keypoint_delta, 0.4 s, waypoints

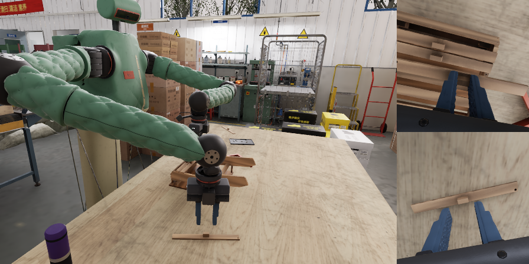R 34 426 550, 0 100 0, 100 0 1, 34. L 7 368 958, 0 100 0, 35 0 94, 17. Camera 1248, 1 29 96, 100 -3 0

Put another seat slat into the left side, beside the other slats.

R500499500500500500500500500 L492519456495499483506499514
